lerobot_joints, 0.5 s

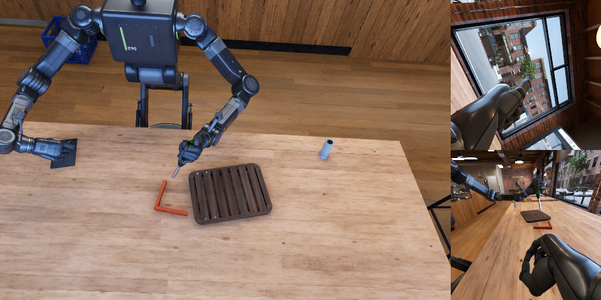R joints 55 38 -41 55 113 -100 -47, 464 -239 880, -56 34 -75, 35 92 16, 0, tips 19 41 105, 19 54 107, 6 45 63, -10 43 56, -22 41 51. L joints 36 46 -43 92 59 27 99, 586 198 1084, 29 -82 50, -91 -39 -11, 0, tips 65 -95 79, 22 -37 72, 5 -34 69, -11 -28 63, -28 -40 73. Torso joints 283. Base. Camera 1212 330 1881, -61 3 -79, -2 100 6
{"right_j1.pos": 54.9, "right_j2.pos": 37.7, "right_j3.pos": -40.9, "right_j4.pos": 55.4, "right_j5.pos": 112.7, "right_j6.pos": -100.4, "right_j7.pos": -47.5, "right_grip.pos": 0, "right_thumb_x.pos": 18.5, "right_thumb_y.pos": 41.0, "right_thumb_z.pos": 105.2, "right_index_x.pos": 19.3, "right_index_y.pos": 54.0, "right_index_z.pos": 107.1, "right_middle_x.pos": 6.3, "right_middle_y.pos": 45.1, "right_middle_z.pos": 62.6, "right_ring_x.pos": -9.7, "right_ring_y.pos": 42.9, "right_ring_z.pos": 55.8, "right_little_x.pos": -21.7, "right_little_y.pos": 41.4, "right_little_z.pos": 51.2, "left_j1.pos": 36.2, "left_j2.pos": 45.7, "left_j3.pos": -43.1, "left_j4.pos": 92.3, "left_j5.pos": 58.8, "left_j6.pos": 26.8, "left_j7.pos": 98.5, "left_grip.pos": 0, "left_thumb_x.pos": 65.3, "left_thumb_y.pos": -94.5, "left_thumb_z.pos": 79.3, "left_index_x.pos": 21.6, "left_index_y.pos": -37.2, "left_index_z.pos": 72.1, "left_middle_x.pos": 5.1, "left_middle_y.pos": -33.6, "left_middle_z.pos": 69.0, "left_ring_x.pos": -10.9, "left_ring_y.pos": -28.0, "left_ring_z.pos": 63.0, "left_little_x.pos": -27.6, "left_little_y.pos": -39.7, "left_little_z.pos": 72.8, "t1.pos": 282.8, "forward.pos": 0.0, "left.pos": 0.0, "turn_left.pos": 0.0}

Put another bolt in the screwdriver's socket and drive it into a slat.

{"right_j1.pos": 51.9, "right_j2.pos": 37.9, "right_j3.pos": -38.2, "right_j4.pos": 58.2, "right_j5.pos": 118.4, "right_j6.pos": -96.3, "right_j7.pos": -29.7, "right_grip.pos": 0, "right_thumb_x.pos": 19.3, "right_thumb_y.pos": 45.2, "right_thumb_z.pos": 102.4, "right_index_x.pos": 20.1, "right_index_y.pos": 50.4, "right_index_z.pos": 104.7, "right_middle_x.pos": 6.3, "right_middle_y.pos": 44.8, "right_middle_z.pos": 63.2, "right_ring_x.pos": -9.8, "right_ring_y.pos": 43.2, "right_ring_z.pos": 55.6, "right_little_x.pos": -21.3, "right_little_y.pos": 41.4, "right_little_z.pos": 51.2, "left_j1.pos": 44.2, "left_j2.pos": 46.9, "left_j3.pos": -55.5, "left_j4.pos": 97.9, "left_j5.pos": 46.0, "left_j6.pos": 34.2, "left_j7.pos": 109.4, "left_grip.pos": 0, "left_thumb_x.pos": 64.0, "left_thumb_y.pos": -95.2, "left_thumb_z.pos": 79.3, "left_index_x.pos": 22.4, "left_index_y.pos": -39.6, "left_index_z.pos": 66.7, "left_middle_x.pos": 5.0, "left_middle_y.pos": -37.1, "left_middle_z.pos": 62.8, "left_ring_x.pos": -11.1, "left_ring_y.pos": -31.2, "left_ring_z.pos": 57.6, "left_little_x.pos": -28.0, "left_little_y.pos": -40.1, "left_little_z.pos": 71.4, "t1.pos": 282.9, "forward.pos": 0.1, "left.pos": 0.0, "turn_left.pos": 0.0}
